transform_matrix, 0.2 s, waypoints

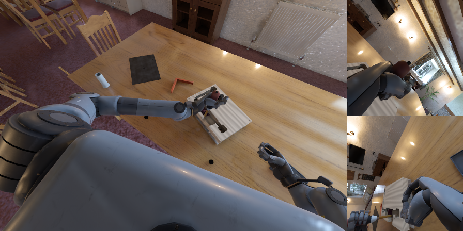R 361 -285 122, 36 93 1, 77 -29 -57, 0, tips 18 39 107, 24 50 109, 6 43 72, -13 41 64. L 463 -94 213, 1 -100 5, -100 -1 -4, 0, tips 38 -59 105, 24 -37 71, 6 -36 70, -12 -32 65. Base. Head 21 62. Camera 110 23 648, 44 17 -88, 36 -93 0
right matrix: 0.526 0.772 0.356 0.361 -0.209 -0.288 0.934 -0.285 0.824 -0.566 0.010 0.122; gripper: 0.000; thumb: 0.018 0.039 0.107; index: 0.024 0.050 0.109; middle: 0.006 0.043 0.072; ring: -0.013 0.041 0.064
left matrix: -0.039 -0.999 0.007 0.463 0.049 -0.009 -0.999 -0.094 0.998 -0.039 0.049 0.213; gripper: 0.000; thumb: 0.038 -0.059 0.105; index: 0.024 -0.037 0.071; middle: 0.006 -0.036 0.070; ring: -0.012 -0.032 0.065
base: 0.000 0.000 0.000
head: 0.366 1.086

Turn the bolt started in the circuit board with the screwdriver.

right thumb: 0.018 0.040 0.107; index: 0.024 0.050 0.108
left matrix: -0.039 -0.999 0.032 0.465 0.043 -0.033 -0.999 -0.095 0.998 -0.037 0.044 0.213; thumb: 0.036 -0.064 0.102; index: 0.024 -0.044 0.057; middle: 0.007 -0.046 0.058; ring: -0.012 -0.043 0.052
